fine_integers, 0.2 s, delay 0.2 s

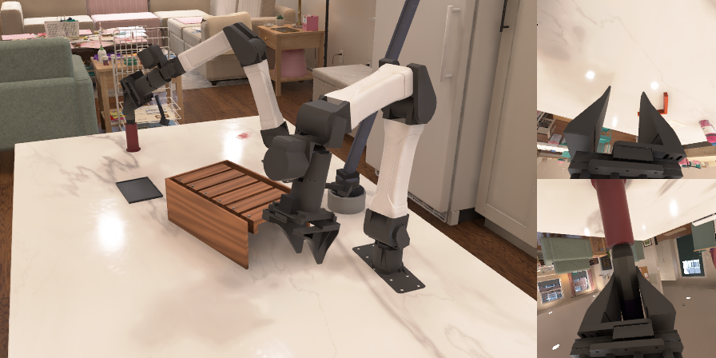R 460 -648 895, 65 -57 -50, 66 75 0, 30. L 293 393 896, 24 10 -97, -36 93 0, 50. Camera 699 1231 1443, -33 -86 -40, -93 36 0
45997,-64848,89541,7448,19841,-4302,2992,29259,39267,89625,-5327,28339,737,4953

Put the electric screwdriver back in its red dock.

46094,-64931,89689,7420,19767,-4325,6845,29261,39265,89627,-5298,28351,765,4953
